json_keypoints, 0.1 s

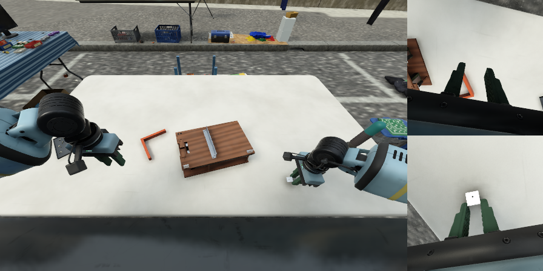R 385 -368 33, 0 0 -100, 99 -13 0, 20. L 383 285 186, 2 -3 -100, 3 100 -3, 34. Base. Camera 159 0 604, 62 0 -78, 0 -100 0
{"right": {"points": [385.2, -368.2, 152.9, 365.4, -365.6, 32.9, 405.0, -370.9, 32.9]}, "left": {"points": [380.6, 288.5, 305.9, 383.5, 311.9, 185.2, 381.9, 257.8, 186.8]}, "base": [0.0, 0.0, 0.000]}

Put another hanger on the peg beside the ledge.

{"right": {"points": [398.2, -348.8, 180.6, 377.5, -342.4, 61.7, 406.2, -345.1, 60.0]}, "left": {"points": [384.3, 267.4, 314.7, 396.0, 279.6, 192.8, 389.9, 226.2, 198.9]}}
